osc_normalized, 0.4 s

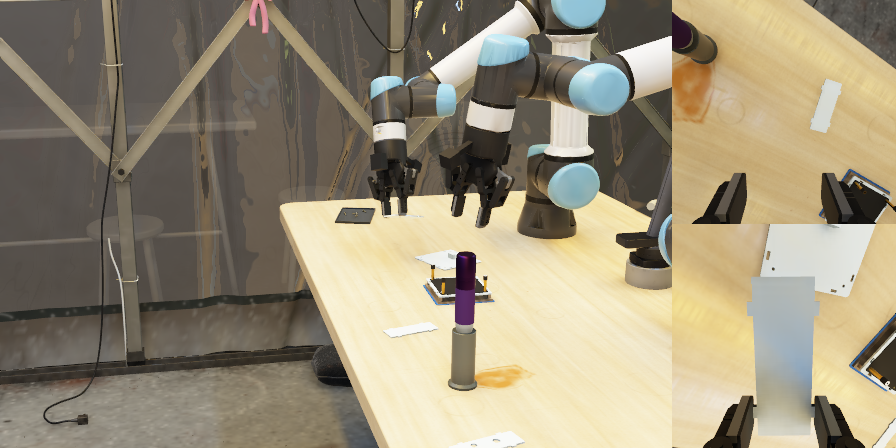R 510 -239 136, 1 36 -93, -58 76 29, 39. L 495 264 257, 14 -11 -99, 51 -85 16, 49. Camera 979 1712 656, -16 -95 -27, -99 17 -1

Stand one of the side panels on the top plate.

[-0.239, 0.465, 0.207, 0.343, 0.262, -0.457, 0.26, -0.164, -0.529, -0.029, -0.275, -0.005, -0.269, 0.02]
